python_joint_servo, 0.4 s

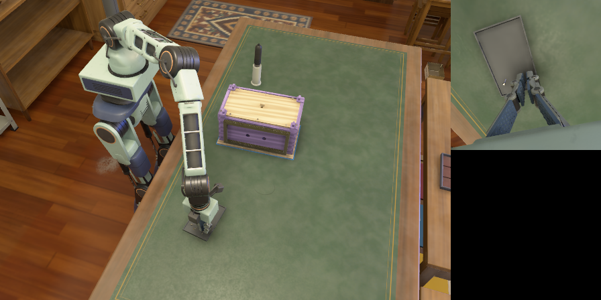R joints 29 73 -27 70 40 49 33, 462 -404 791, 1 7 -100, 98 -19 0, 6. Torso joints 448. Base. Camera 738 -1001 2000, -20 60 -77, 95 31 -1
arm.servo_j([0.508, 1.279, -0.473, 1.218, 0.705, 0.855, 0.577])
arm.gripper.move(0.006)
torso.move(0.448)
base.move(0.000, 0.000, 0.000)

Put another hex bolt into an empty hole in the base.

arm.servo_j([0.376, 1.148, -0.540, 1.312, 0.550, 0.904, 0.496])
arm.gripper.move(0.000)
